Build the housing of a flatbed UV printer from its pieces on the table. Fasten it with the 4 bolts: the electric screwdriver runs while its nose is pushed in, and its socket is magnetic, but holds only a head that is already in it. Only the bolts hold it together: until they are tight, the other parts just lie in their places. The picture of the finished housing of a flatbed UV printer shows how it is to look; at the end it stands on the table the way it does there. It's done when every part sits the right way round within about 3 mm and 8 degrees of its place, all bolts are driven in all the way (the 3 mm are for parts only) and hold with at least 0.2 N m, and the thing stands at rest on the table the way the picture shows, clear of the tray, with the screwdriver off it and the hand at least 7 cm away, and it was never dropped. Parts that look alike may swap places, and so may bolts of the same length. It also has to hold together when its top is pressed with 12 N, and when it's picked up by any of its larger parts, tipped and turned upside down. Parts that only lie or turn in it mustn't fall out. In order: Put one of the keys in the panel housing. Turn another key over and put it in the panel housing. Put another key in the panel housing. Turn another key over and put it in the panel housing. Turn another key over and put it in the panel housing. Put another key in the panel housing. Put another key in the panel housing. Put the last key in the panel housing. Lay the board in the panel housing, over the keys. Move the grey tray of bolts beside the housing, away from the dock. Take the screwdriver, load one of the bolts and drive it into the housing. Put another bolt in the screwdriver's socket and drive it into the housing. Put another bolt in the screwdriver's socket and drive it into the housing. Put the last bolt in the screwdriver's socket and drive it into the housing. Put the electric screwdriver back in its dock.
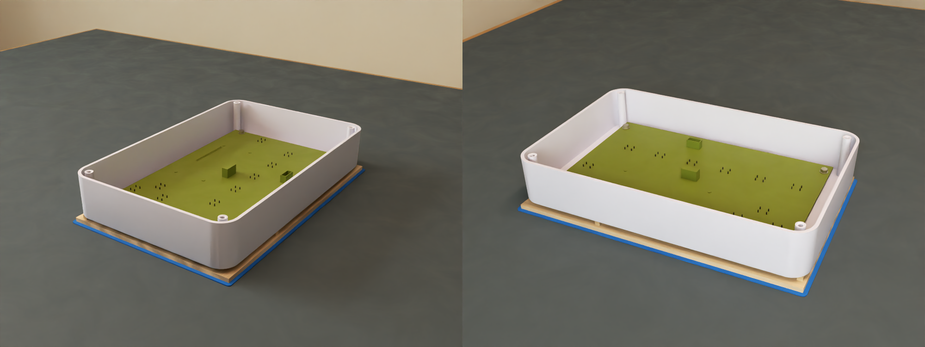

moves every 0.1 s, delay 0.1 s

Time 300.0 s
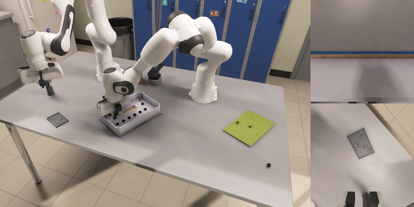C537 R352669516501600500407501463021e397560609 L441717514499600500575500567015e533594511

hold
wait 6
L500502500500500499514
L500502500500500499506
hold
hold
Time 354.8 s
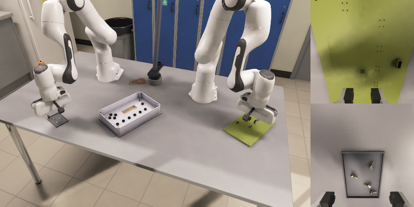C537 R358710507500600500432500427080e378577586 L630710490500600500434500575025e603564542

L500517500
L500513500
L500508500
L500506500
hold
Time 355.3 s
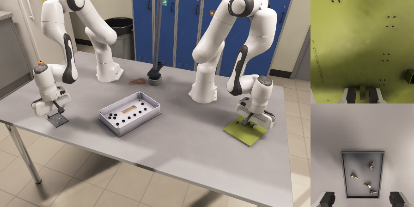C537 R358710507500600500432500427080e378577586 L630718490500600500434500575019e609569535

hold
L499500500500500500481
hold
hold
hold
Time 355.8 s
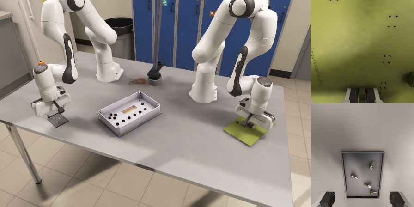C537 R358710507500600500432500427080e378577586 L630719490500600500434500575007e610570534

hold
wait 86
L500494499
L499486498
L494479490500503500500
L485479480500507500500
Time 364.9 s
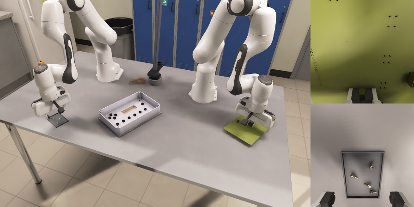C537 R358710507500600500432500427080e378577586 L629715489500600500434500575007e608568536

L476481474500512500500
L471484476500516500500
L469486480499519500500
L467488482499519500500
L466490485500519500500
